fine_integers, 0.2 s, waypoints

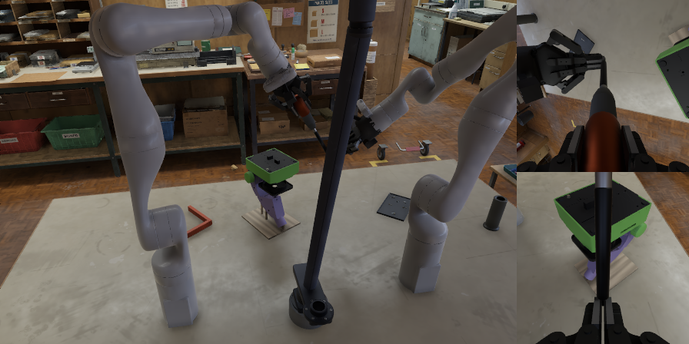R 365 -174 274, 13 73 -67, 98 -18 0, 2. L 382 -61 431, 22 -52 -82, 15 85 -50, 34. Camera -644 199 813, 86 -11 -50, -14 -99 -3
36528,-17404,27417,-18955,-15833,-8418,178,38163,-6062,43101,1307,27744,-7796,3406

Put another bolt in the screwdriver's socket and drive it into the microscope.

36589,-17275,27415,-18946,-15826,-8432,1678,38152,-6130,43110,1311,27756,-7897,2
